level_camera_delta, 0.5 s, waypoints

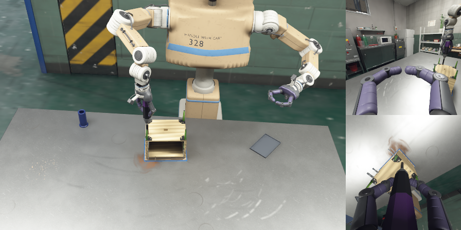R -87 1137 1298, 8 99 9, -73 -1 69, 27, tips 0 -26 146, 0 18 146. L 471 1057 1287, -74 0 -68, -68 -1 74, 5, tips 0 11 130, 0 -11 131. Base. Camera 1416, 2 66 75, 100 -3 0

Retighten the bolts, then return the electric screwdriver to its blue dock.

R500487500500500500485t500527489i500462478 L500500500500500500499t500500500i500500500 B500500500
